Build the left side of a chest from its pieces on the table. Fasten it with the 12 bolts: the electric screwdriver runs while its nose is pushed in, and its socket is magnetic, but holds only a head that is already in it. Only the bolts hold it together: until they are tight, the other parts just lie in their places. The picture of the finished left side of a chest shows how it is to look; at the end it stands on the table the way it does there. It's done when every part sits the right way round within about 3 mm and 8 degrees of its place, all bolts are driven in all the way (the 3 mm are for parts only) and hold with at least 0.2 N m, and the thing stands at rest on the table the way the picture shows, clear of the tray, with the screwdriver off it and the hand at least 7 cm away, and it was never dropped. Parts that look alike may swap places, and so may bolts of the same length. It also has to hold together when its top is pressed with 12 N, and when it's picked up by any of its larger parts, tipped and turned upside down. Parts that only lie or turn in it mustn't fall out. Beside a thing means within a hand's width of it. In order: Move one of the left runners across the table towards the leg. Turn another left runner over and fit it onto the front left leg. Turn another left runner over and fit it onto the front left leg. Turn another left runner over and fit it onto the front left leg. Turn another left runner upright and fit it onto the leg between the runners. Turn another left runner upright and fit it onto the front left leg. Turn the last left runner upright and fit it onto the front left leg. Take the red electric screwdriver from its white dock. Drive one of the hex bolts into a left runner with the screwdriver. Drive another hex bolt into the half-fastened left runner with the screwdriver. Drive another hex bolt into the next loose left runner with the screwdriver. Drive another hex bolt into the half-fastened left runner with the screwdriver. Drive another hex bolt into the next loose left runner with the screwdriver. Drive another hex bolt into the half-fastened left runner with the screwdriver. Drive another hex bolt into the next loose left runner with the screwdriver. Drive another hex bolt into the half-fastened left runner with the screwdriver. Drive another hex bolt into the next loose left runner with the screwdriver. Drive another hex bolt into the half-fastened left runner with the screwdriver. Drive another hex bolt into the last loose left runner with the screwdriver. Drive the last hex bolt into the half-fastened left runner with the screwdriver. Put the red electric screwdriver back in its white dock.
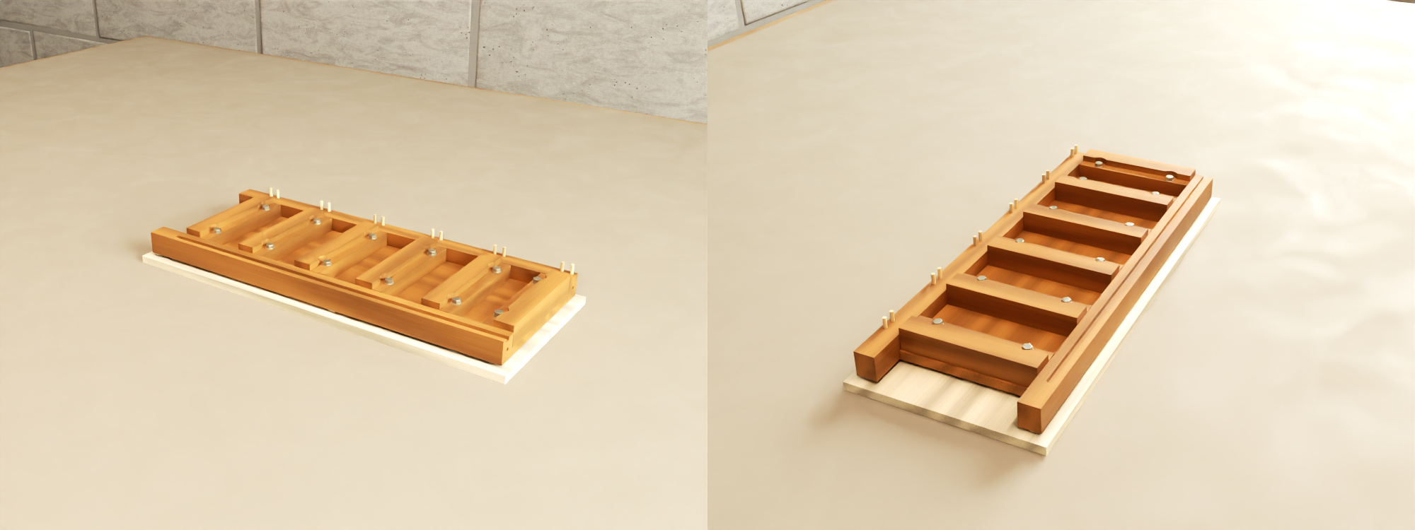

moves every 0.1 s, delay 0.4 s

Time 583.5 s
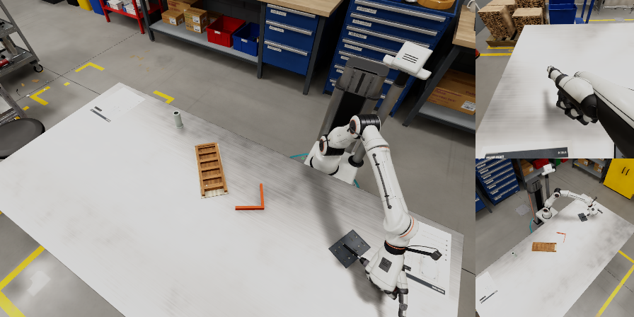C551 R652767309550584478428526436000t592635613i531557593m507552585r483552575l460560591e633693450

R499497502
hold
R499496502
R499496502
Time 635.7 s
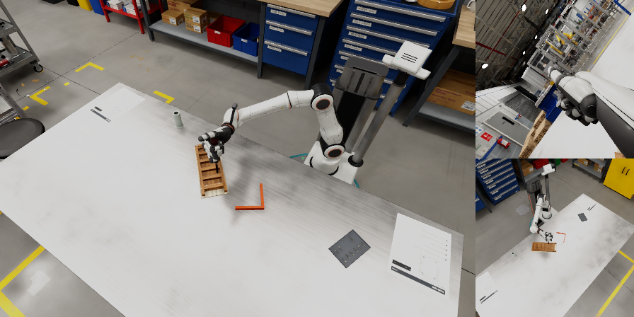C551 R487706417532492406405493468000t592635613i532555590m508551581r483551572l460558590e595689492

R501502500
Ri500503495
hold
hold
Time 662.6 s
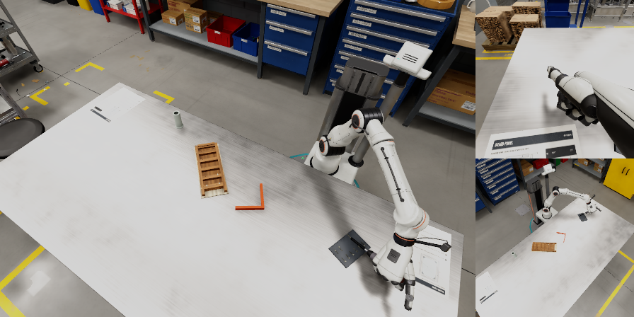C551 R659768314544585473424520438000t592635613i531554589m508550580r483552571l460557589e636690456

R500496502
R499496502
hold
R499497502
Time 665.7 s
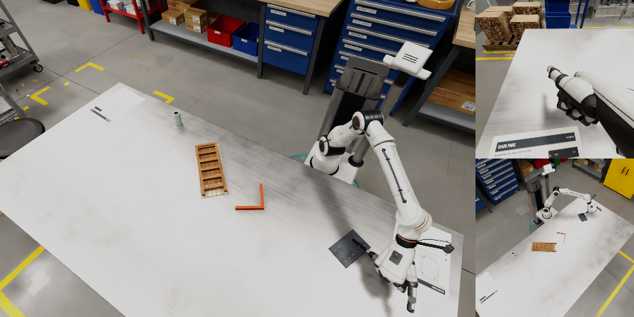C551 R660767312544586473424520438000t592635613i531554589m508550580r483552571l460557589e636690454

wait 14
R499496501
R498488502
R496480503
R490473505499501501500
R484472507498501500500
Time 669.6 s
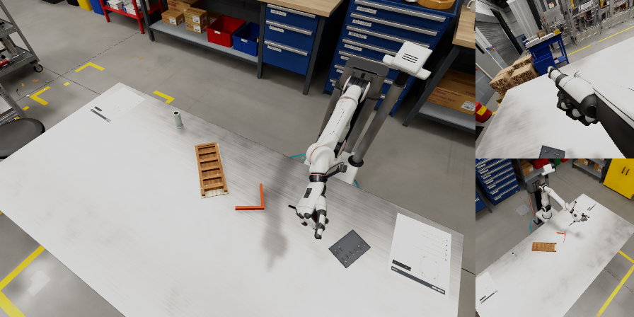C551 R583725345546556432416504446000t592635613i531554589m508550580r483552571l460557589e633681497

R457487526494503498500
R457486528494503498500
R456487527494503498500
R455487526493503498500
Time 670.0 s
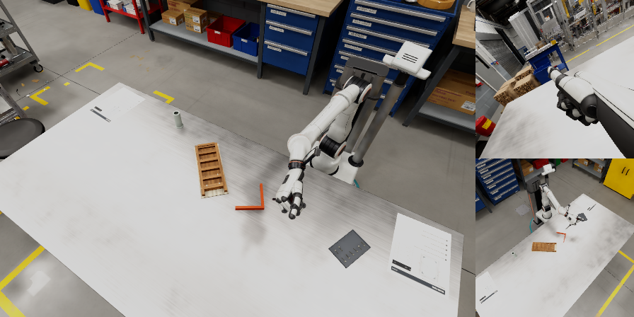C551 R563719356545546424414500449000t592636613i531554589m508550580r483552571l460557589e634681496

R455487526493502498500
R456488527493502498500
R457488526493503498500
R458488526494503498500
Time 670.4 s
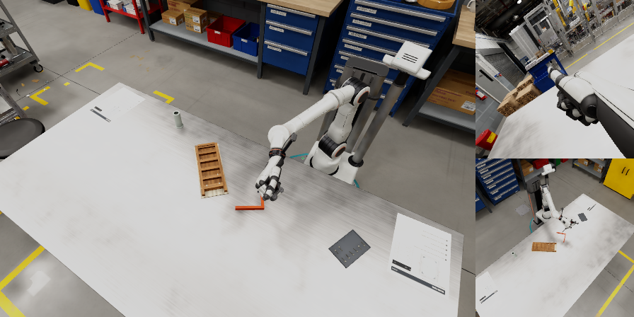C551 R544712368543536417412498453000t592636613i531554589m508550580r483552571l460557589e630681493

R459489526494503498500
R459490526493503498500
R460490527493503498500
R459490528493503498500
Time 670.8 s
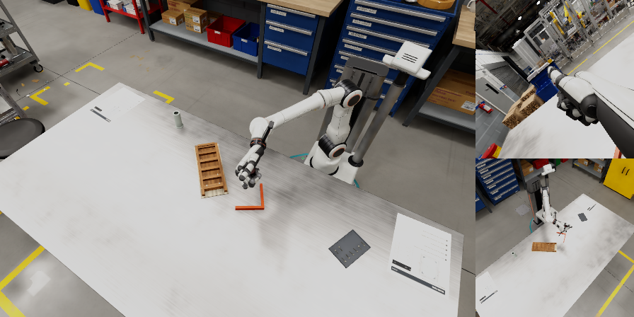C551 R524707379541524412410496457000t592636613i531554589m508550579r483552571l460557589e621682489

R459491529493502499500
R459492530493503498500
R459492529493503498500
R461492527494503498500r500501498
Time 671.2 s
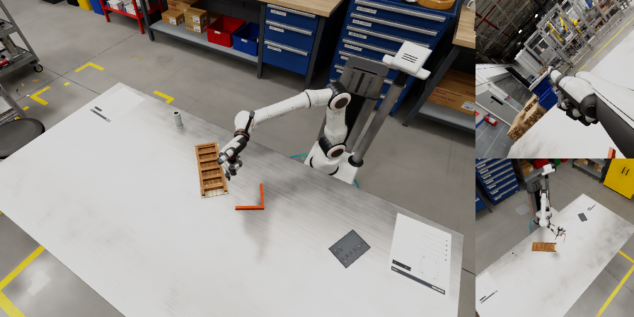C551 R506702391538513409408494461000t592636613i531554589m508550579r483552571l460557589e610684488

R467495523495503498500
R474496519495502499500
R479502515496502499500
R483509512497502499500
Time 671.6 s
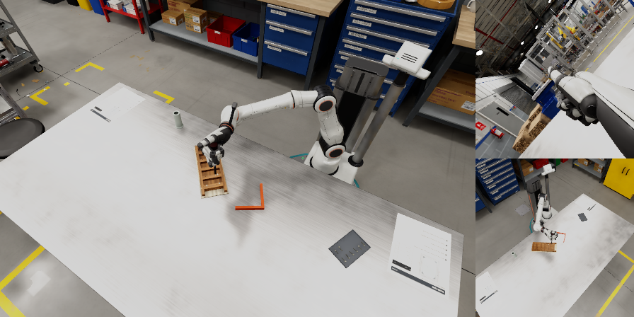C551 R485697405535501406407493465000t592636613i531554589m508550579r483552571l460557589e593690489

R490512507
R496511503499501500500
R500508501
R501506500
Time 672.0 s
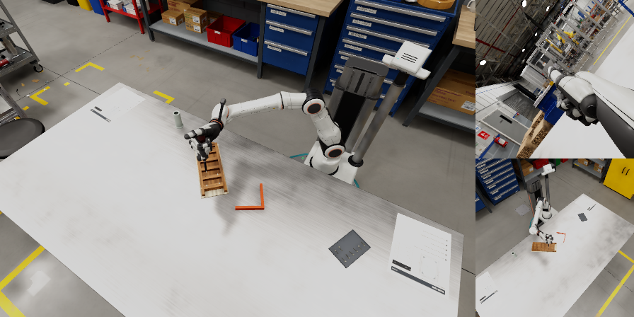C551 R475698412533495406406493467000t592636613i531554588m508550579r483552570l460557589e586693490

R502502500
R502499500
hold
hold
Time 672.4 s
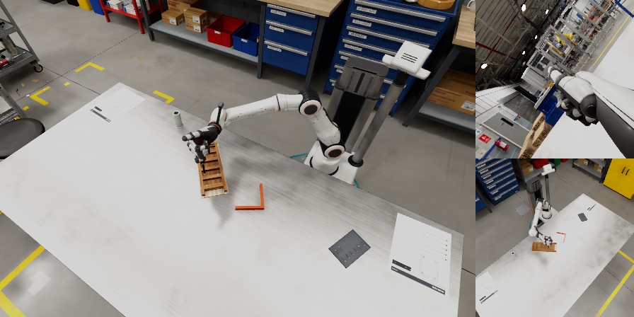C551 R472703414532492406405493468000t592636613i531554588m508550579r483552570l460557589e583695490

hold
hold
hold
hold
hold
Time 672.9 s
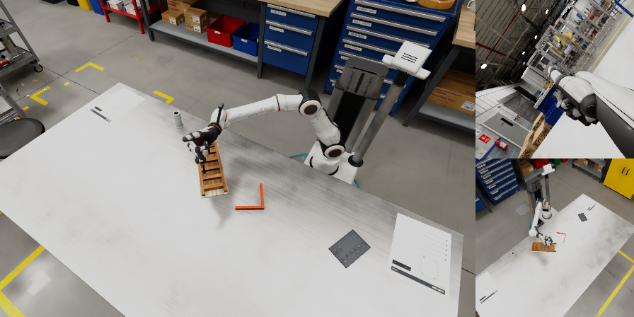C551 R473703414532492406405493468000t592636613i531554588m508550579r483552570l460557589e583695490

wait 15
R502500500
R502502500
R502503500
R502503500
hold
R502500500
R502500500
hold
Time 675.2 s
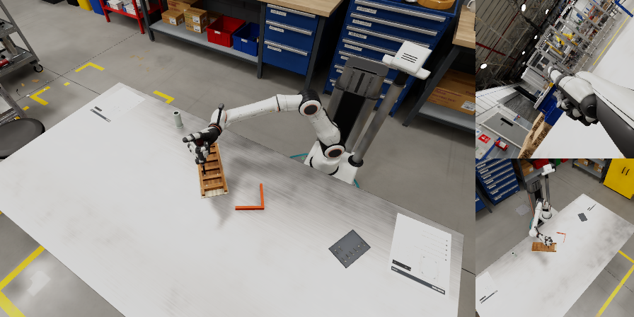C551 R473705413532493406405493469000t592636613i531554588m508550579r483552570l460557589e582695490

R501500501
R501500501
R502501501
R502502500
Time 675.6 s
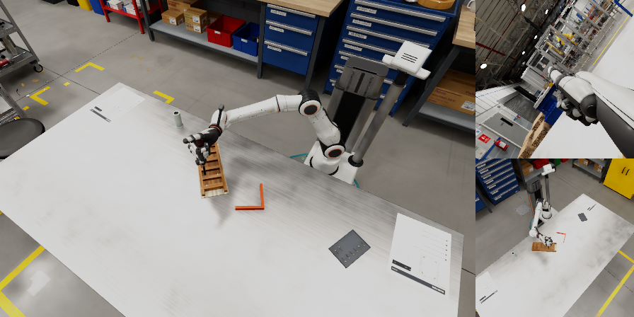C551 R473706413532493406405493469000t592636613i531554588m508550579r483552570l460557589e582695490

R501502500
R501502500
R502502500
hold
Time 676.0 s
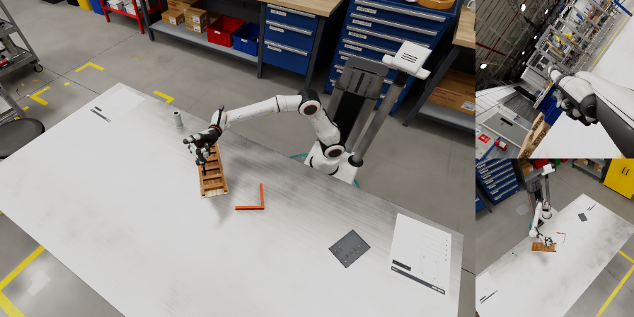C551 R473707414532493406405493468000t592636613i531554588m508550579r483552570l460557589e582696490

hold
hold
hold
hold
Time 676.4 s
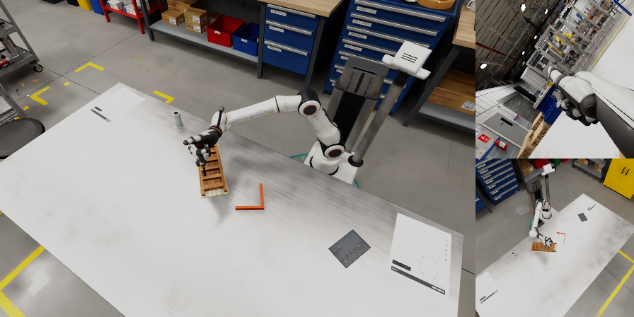C551 R473708414532492406405493469000t592636613i531554588m508550579r483552570l460557589e582696490

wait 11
R501501500
R502503500
R502504500
R501503499
R501504499
hold
R501503500
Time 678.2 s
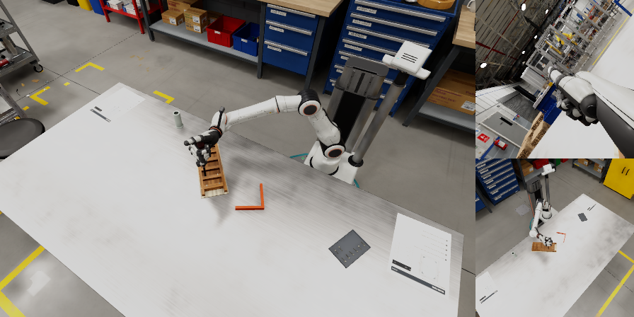C551 R473709413532493406405492468000t592636613i531554588m508550579r483552570l460557589e582696490

R500503500
R500504500
hold
hold
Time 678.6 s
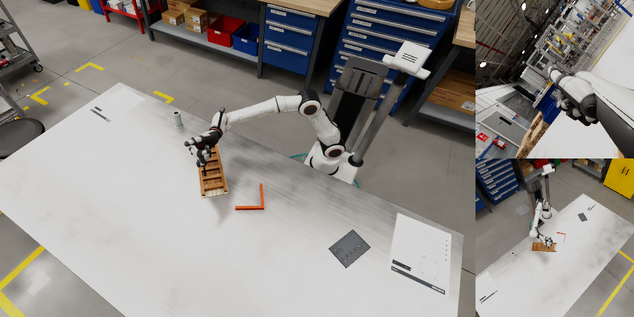C551 R474709413532494405405492468000t592636613i531554588m508550579r483552570l460557589e582696490

hold
hold
hold
hold
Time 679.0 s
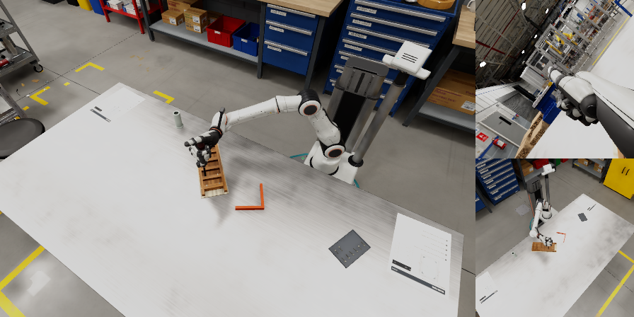C551 R473710413532494405405492468000t592636613i531554588m508550579r483552570l460557589e582696490

R500504501
hold
hold
hold
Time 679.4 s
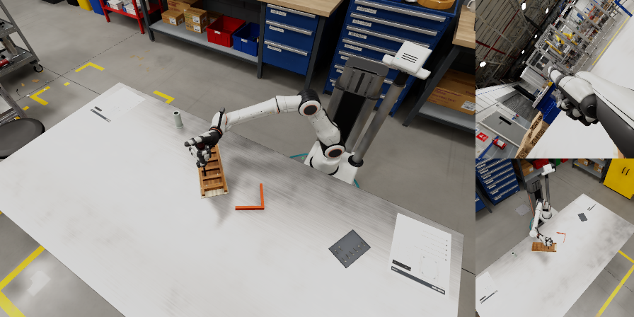C551 R473710413532494405405492468000t592636613i531554588m508550579r483552570l460557589e582696490

R500504500
hold
hold
hold
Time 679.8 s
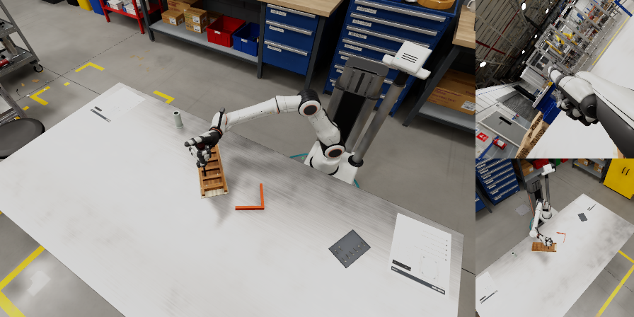C551 R473710413532494405405492468000t592636613i531554588m508550579r483552570l460557589e582696490

hold
R501504501
hold
hold
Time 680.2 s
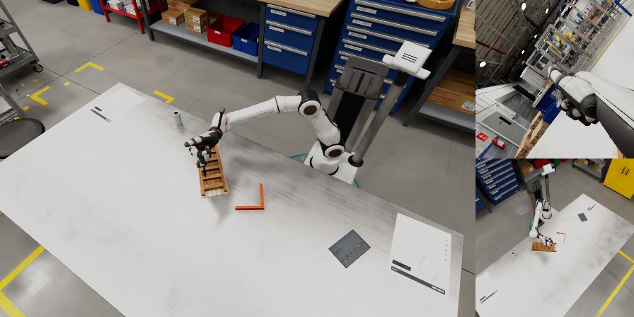C551 R473710413532494405405492468000t592636613i531554588m508550579r483552570l460557589e582696490

Ri500503495l500500498
hold
hold
R500504500
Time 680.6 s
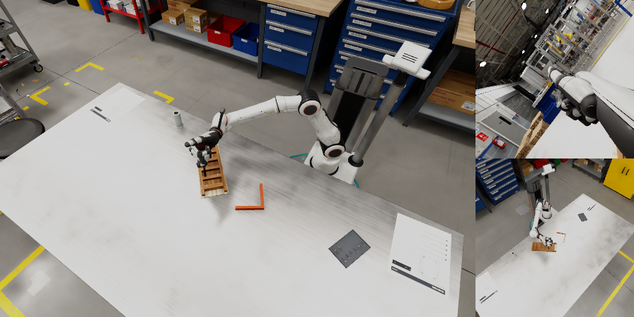C551 R474710413532494405406492468000t592636613i531554588m508550579r483552570l460557589e582696490

hold
hold
Rl499501498
hold
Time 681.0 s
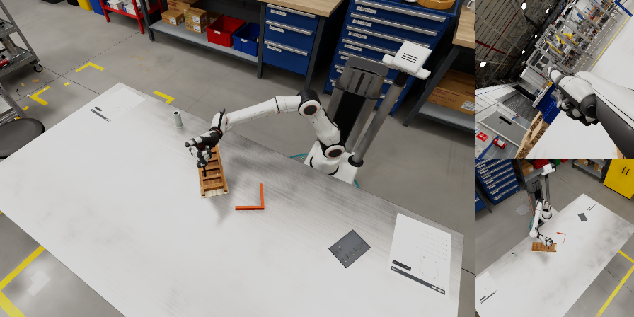C551 R474711413532494406406492468000t592636613i531553588m508550579r483552570l460557589e582696490

hold
R500504501
hold
hold
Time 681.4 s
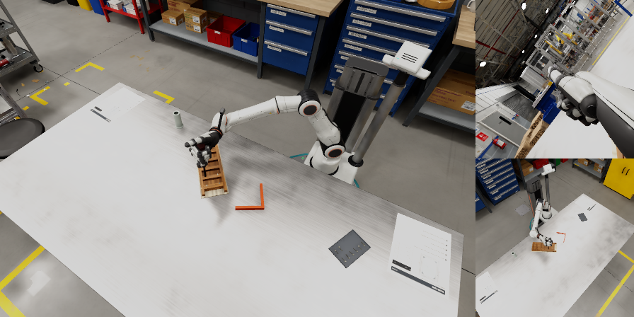C551 R474711413532494406406492468000t592636613i531553588m508550579r483552570l460557589e582696490

hold
hold
R500504500
hold
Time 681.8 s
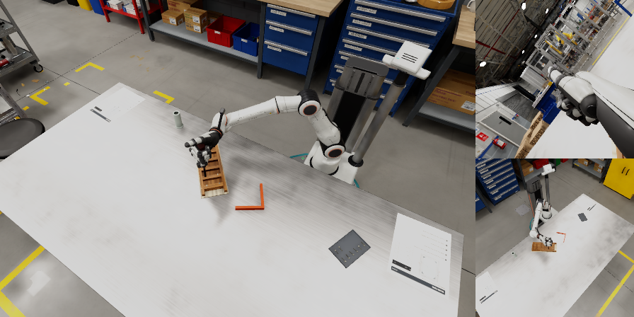C551 R474711413532494406406492468000t592636613i531553588m508550579r483552570l460557589e582696490

hold
hold
hold
hold
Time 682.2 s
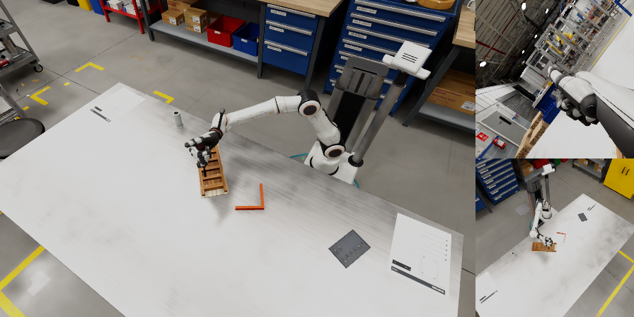C551 R474711413532494405405492468000t592636613i531553588m508550579r483552570l460557589e582696490

hold
hold
Rr500501498
hold
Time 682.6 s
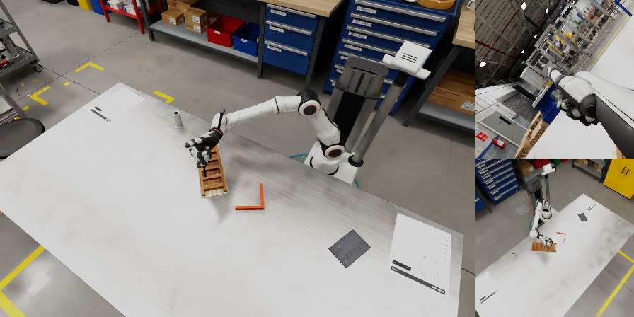C551 R474711413532494405405492468000t592636613i531553588m508550579r483552570l460557589e582696490

hold
hold
hold
hold
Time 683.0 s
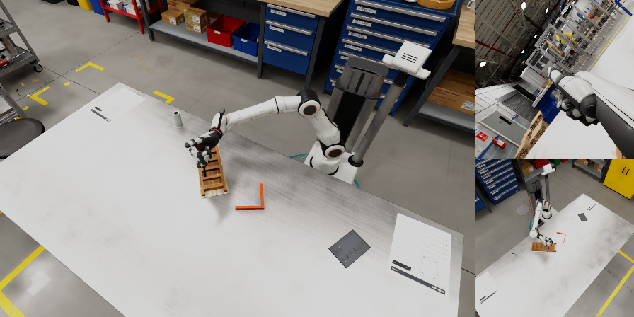C551 R473711413532494406406492468000t592636613i531553587m508550579r483552570l460557589e582696490

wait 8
R500502501
R499499505497500499500
R497495511494500498500
R495494520490500497500
R493495527486500496500
R492496531484501496500
R492497533484502496500
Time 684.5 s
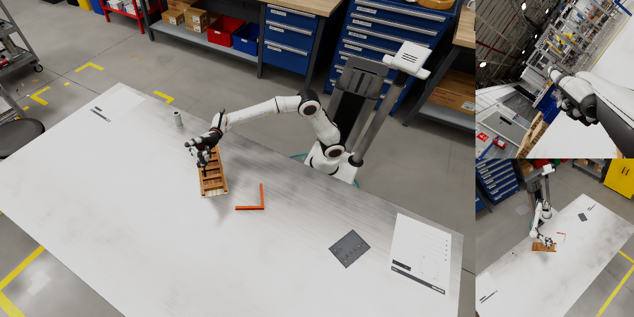C551 R473711414532493406405492468000t592636613i531553587m508550579r483552570l460556589e581696490

R492499533484502495500
R492501531485501495500
R494502526487501496500
R495503520490502497500
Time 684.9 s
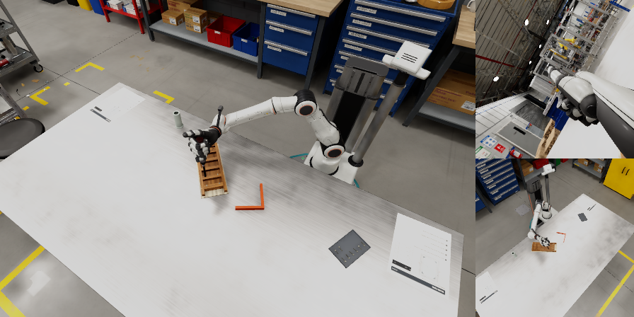C551 R470707424530474408405491471000t592636613i531553587m508550579r483552570l460556589e578698493

R497501512494501498500
R499499505
R501496503500500500500
R501494503
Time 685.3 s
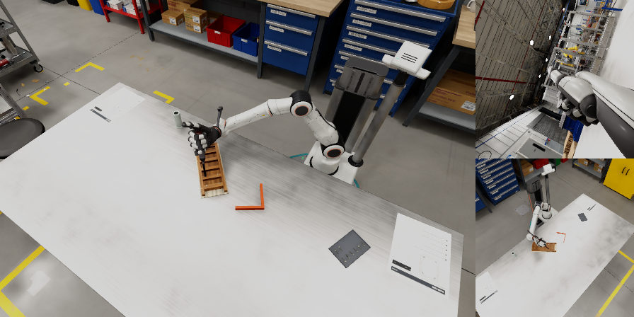C551 R467705438525451416403491476000t592636613i531553587m508550579r483552570l460557589e575701495

R500490504
R499488505
R499487506
R499488505
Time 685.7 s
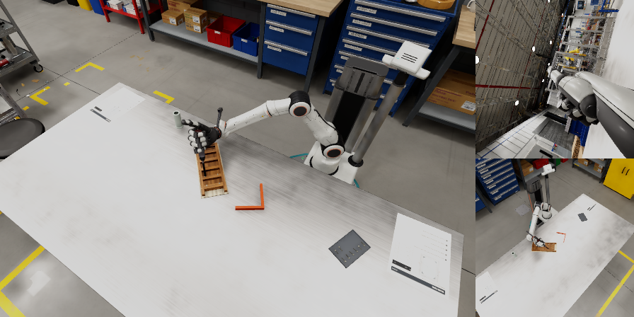C551 R465705442523446419403492478000t592636613i531553587m508550579r483552569l460556589e574702495

R501492502
hold
R502498500
R501498500500500500500
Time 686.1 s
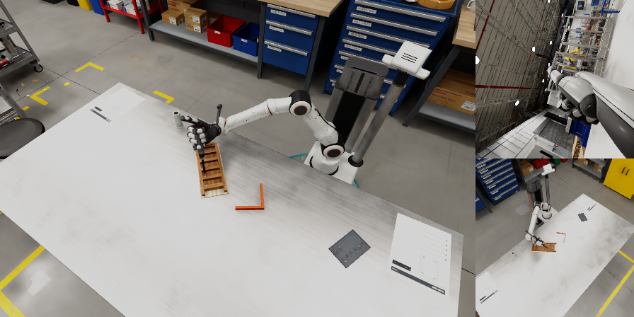C551 R464701444523446419403492478000t592636613i531553587m508550579r483552569l460556589e574701496

hold
hold
hold
hold
hold
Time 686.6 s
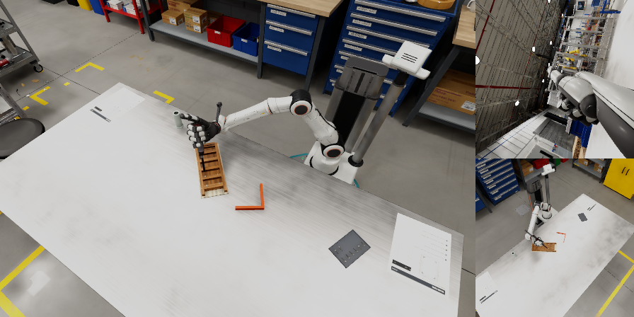C551 R464700445523446419403492478000t592636613i531553587m508550579r483552569l460556589e575701496

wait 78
R504496498501500501500
R508491495503499503500
R513488490506498506500
R517489484509498508500
R520492479511497510500
R522493476513496511500
R522495476513496511500
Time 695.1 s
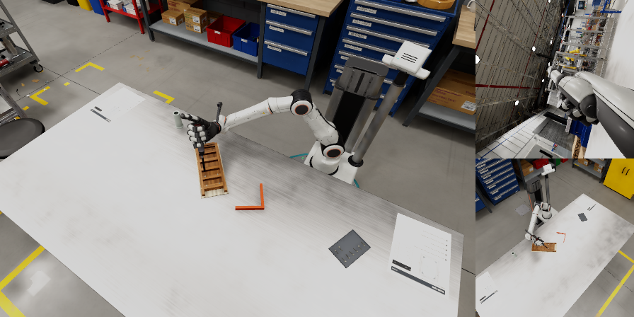C551 R466698444524447419403491477000t592636613i531553587m508550579r483552569l460556589e576700496

R523497477513496511500
R523501478514496511500
R522503478514495511500
R523504479513495511500
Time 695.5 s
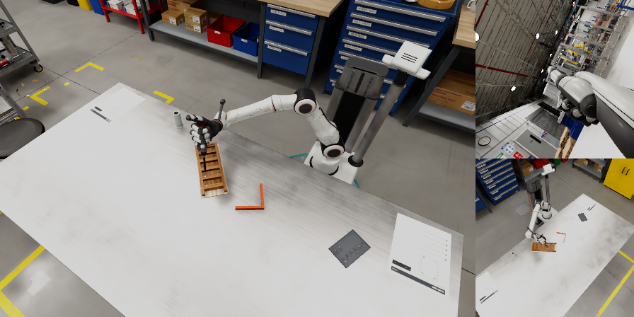C551 R474697434534464413406482471000t592636613i531553587m508550579r483552569l460556589e579697495

R524507480513495512500
R526508482514495512500
R526509483514494511500
R530508483513493511500
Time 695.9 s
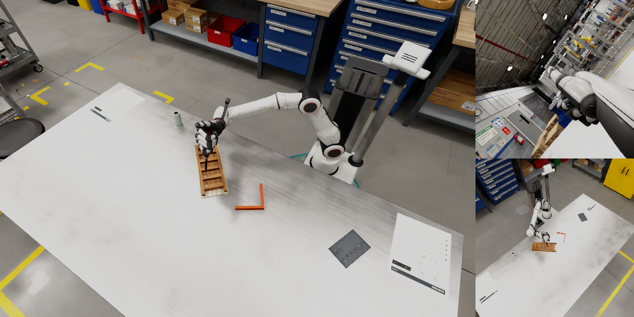C551 R484698424543487411411475461000t592636613i531553587m508550579r483552569l460556589e583695493

R536509481512492510500
R542508480511492509500
R546506481509492507500
R550504482508492506500
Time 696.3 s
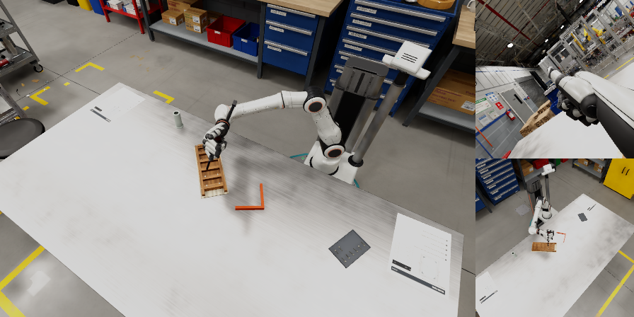C551 R495704415550511414419470449000t592636613i531553587m508550579r483552569l460556589e588692491

R551504483508492506500
R550504484507491507500
R549504486507490507500
R549504489507490507500
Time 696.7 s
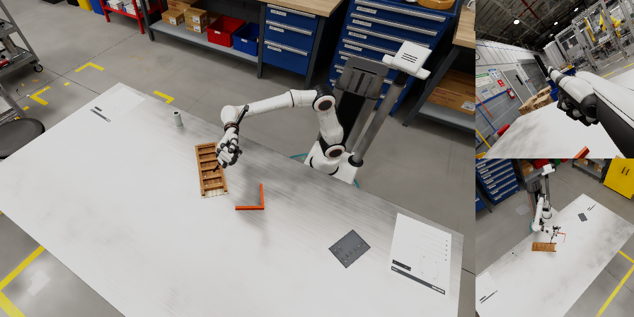C551 R513710407556529423429470437000t592636613i531553587m508550579r483552569l460556589e598688489

R551504491507490507500
R551506491506490508500
R550508492506489509500
R548511493507488510500
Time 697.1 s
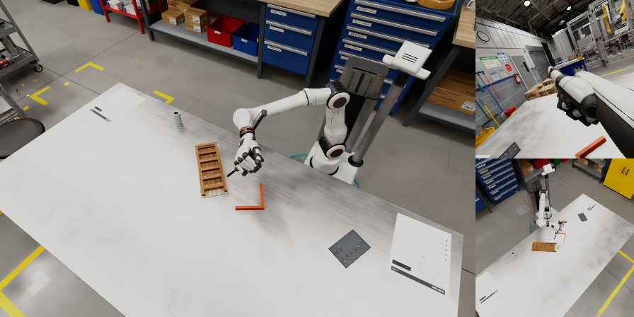C551 R535713400562541433440471426000t592636613i531553587m508550579r483552569l460556589e611684489

R543514496508488511500
R540517500509487512500
R537517504508487513500
R533517506508488513500
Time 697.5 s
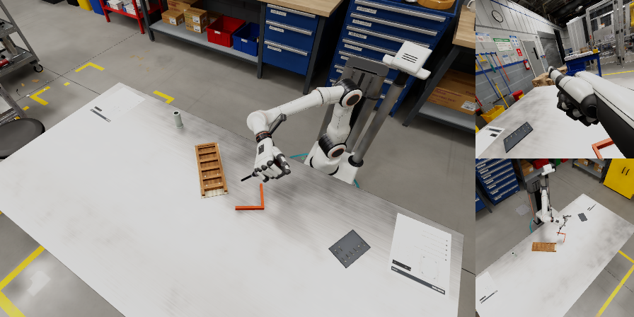C551 R558717397566553447454472415000t592636613i531553587m508550579r483552569l460556589e623682491

R531517509508487513500
R530517510507487513500
R528516510507487512500
R527516511507487512500
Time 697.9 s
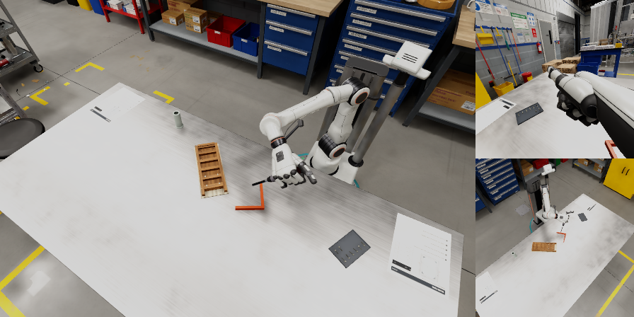C551 R576726397563569466475477406000t592636613i531553587m508550579r483552569l460556589e631681493

R524516513506487512500
R521515515506487512500
R520515515506486512500
R518515514505486512500
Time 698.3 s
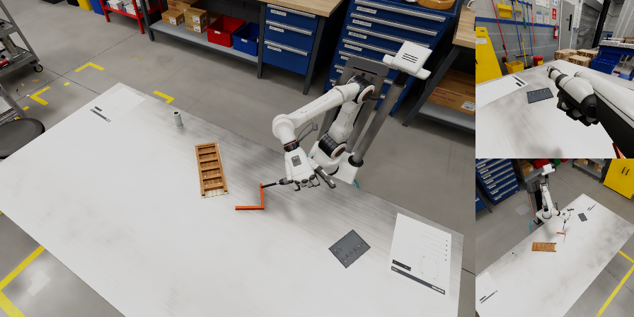C551 R588735402554583485496485401000t592636613i531553587m508550579r483552569l460556589e637682497

R515514514505486512500
R510511512504489510500
R504504506502495505500
hold
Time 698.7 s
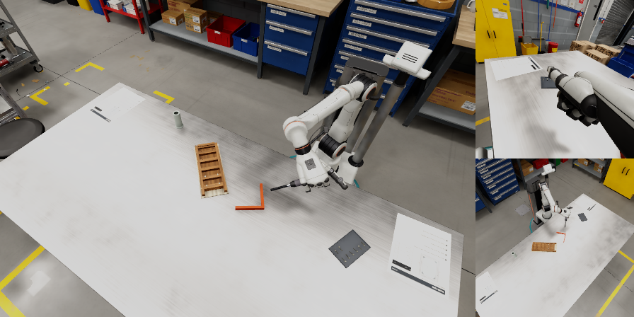C551 R597743410540592503518495402000t592636613i531553587m508550579r483552569l460556589e641682502

hold
hold
R500499500499499501500
R503503505500495505500
